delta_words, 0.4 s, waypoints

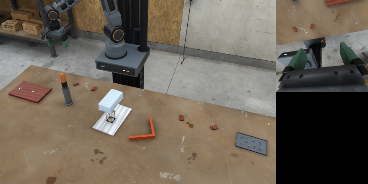R -471 699 1257, 0 100 0, -95 0 32, 94. Base. Camera 979, 0 65 76, 100 0 0

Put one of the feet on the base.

R right 4 down 16 near 2 tipaway 1 cw 3 tipright 1
